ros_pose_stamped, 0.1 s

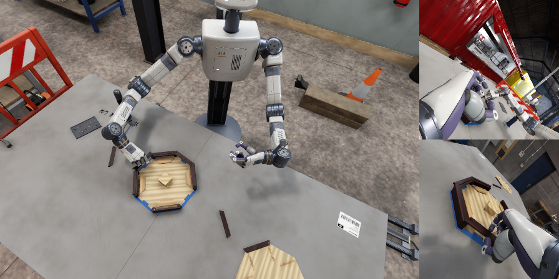R 584 -449 43, 16 11 -98, 56 81 18, 7, tips 17 30 107, 18 61 108, 6 45 63, -10 43 56, -22 42 51. L 624 -16 267, -57 -82 0, -81 57 -17, 20, tips 16 -23 106, 17 -72 107, 6 -44 74, -10 -40 66, -21 -39 60. Base. Camera 1082 -164 1048, -54 6 -84, 3 100 5
right_pose: {position: {x: 0.5839, y: -0.4485, z: 0.0433}, orientation: {x: 0.301, y: 0.949, z: 0.078, w: 0.059}}
right_gripper: {position: 0.0074}
right_thumb: {thumb_x: 0.0175, thumb_y: 0.0305, thumb_z: 0.1070}
right_index: {index_x: 0.0179, index_y: 0.0610, index_z: 0.1083}
right_middle: {middle_x: 0.0064, middle_y: 0.0448, middle_z: 0.0628}
right_ring: {ring_x: -0.0100, ring_y: 0.0430, ring_z: 0.0559}
right_little: {little_x: -0.0218, little_y: 0.0419, little_z: 0.0509}
left_pose: {position: {x: 0.6245, y: -0.0159, z: 0.2672}, orientation: {x: 0.271, y: -0.654, z: 0.379, w: 0.596}}
left_gripper: {position: 0.0201}
left_thumb: {thumb_x: 0.0163, thumb_y: -0.0226, thumb_z: 0.1061}
left_index: {index_x: 0.0169, index_y: -0.0719, index_z: 0.1073}
left_middle: {middle_x: 0.0064, middle_y: -0.0436, middle_z: 0.0739}
left_ring: {ring_x: -0.0099, ring_y: -0.0402, ring_z: 0.0658}
left_little: {little_x: -0.0210, little_y: -0.0387, little_z: 0.0601}
base: {forward: 0.0000, left: 0.0000, turn_left: 0.000}

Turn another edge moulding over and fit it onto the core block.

right_pose: {position: {x: 0.5844, y: -0.4479, z: 0.0383}, orientation: {x: 0.307, y: 0.948, z: 0.066, w: 0.059}}
right_gripper: {position: 0.0000}
right_thumb: {thumb_x: 0.0169, thumb_y: 0.0326, thumb_z: 0.1060}
right_index: {index_x: 0.0199, index_y: 0.0545, index_z: 0.1050}
right_middle: {middle_x: 0.0065, middle_y: 0.0446, middle_z: 0.0629}
right_ring: {ring_x: -0.0101, ring_y: 0.0433, ring_z: 0.0557}
right_little: {little_x: -0.0214, little_y: 0.0415, little_z: 0.0510}
left_gripper: {position: 0.0205}
left_thumb: {thumb_x: 0.0162, thumb_y: -0.0225, thumb_z: 0.1061}
left_index: {index_x: 0.0166, index_y: -0.0715, index_z: 0.1070}
left_middle: {middle_x: 0.0065, middle_y: -0.0437, middle_z: 0.0737}
left_ring: {ring_x: -0.0099, ring_y: -0.0401, ring_z: 0.0656}
left_little: {little_x: -0.0208, little_y: -0.0386, little_z: 0.0600}
base: {forward: 0.0001, left: 0.0000, turn_left: 0.000}
